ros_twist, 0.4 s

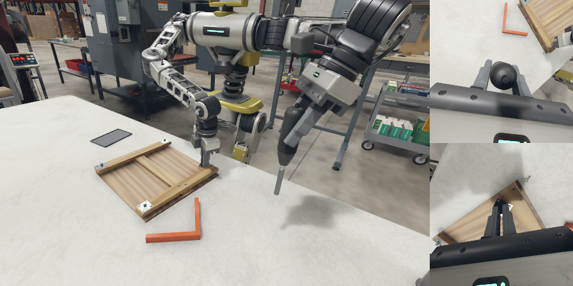R 338 133 51, -10 -11 -99, 49 86 -15, 6. L 475 426 304, 24 -35 -91, -82 -57 1, 36. Base. Camera 857 522 481, -73 -49 -48, -58 82 4

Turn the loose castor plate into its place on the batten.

right_twist: {linear: {x: -0.009, y: 0.004, z: 0.002}, angular: {x: 0.02, y: -0.01, z: -0.61}}
right_gripper: {position: 0.000}
left_twist: {linear: {x: 0.000, y: 0.000, z: 0.000}, angular: {x: 0.00, y: 0.00, z: 0.00}}
left_gripper: {position: 0.025}
cmd_vel: {linear: {x: 0.000, y: 0.000}, angular: {z: 0.000}}
